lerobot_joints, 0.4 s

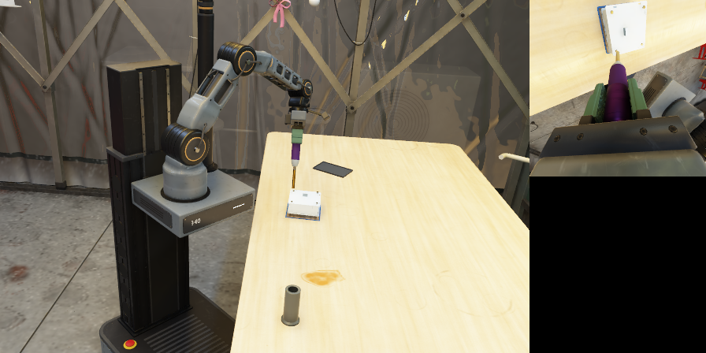R joints -90 33 87 -17 78 53, 109 455 987, 28 -29 -91, 63 -66 40, 32. Torso joints 494. Base. Camera 1265 -820 1613, -65 63 -41, 68 73 5
{"j1.pos": -90.4, "j2.pos": 33.4, "j3.pos": 87.2, "j4.pos": -17.3, "j5.pos": 77.8, "j6.pos": 53.1, "grip.pos": 34, "t1.pos": 493.7, "forward.pos": 0.0, "left.pos": 0.0, "turn_left.pos": 0.0}

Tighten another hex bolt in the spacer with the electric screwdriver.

{"j1.pos": -85.1, "j2.pos": 29.9, "j3.pos": 88.8, "j4.pos": -14.3, "j5.pos": 73.3, "j6.pos": 54.1, "grip.pos": 1, "t1.pos": 493.8, "forward.pos": 0.0, "left.pos": 0.0, "turn_left.pos": 0.0}
